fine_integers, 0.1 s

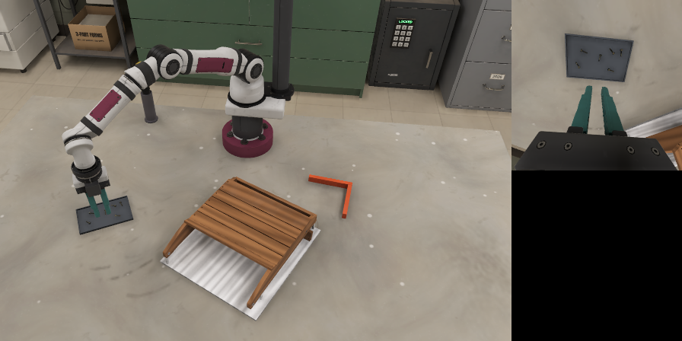R 422 -333 72, 0 0 -100, -49 87 0, 18. Camera 1177 185 997, -72 -10 -69, -13 99 0
42180,-33275,7228,7936,-30369,4,1751

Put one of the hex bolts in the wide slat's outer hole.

42207,-33337,7234,7946,-30375,95,1751
